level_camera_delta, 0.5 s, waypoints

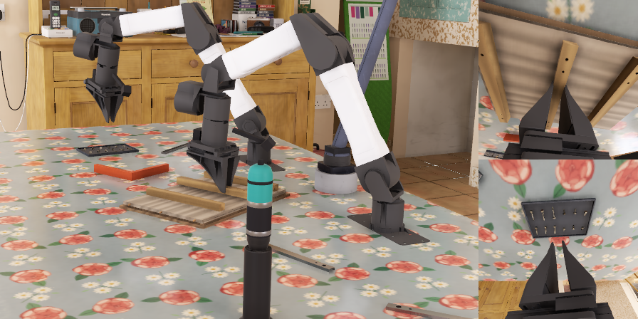R -348 378 2140, -15 97 18, -76 1 -65, 14. L -19 439 1657, -8 100 5, -58 0 -81, 16. Camera 473, 0 22 98, 100 -2 0

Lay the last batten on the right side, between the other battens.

R501501500500500500500 L500504500500500500491
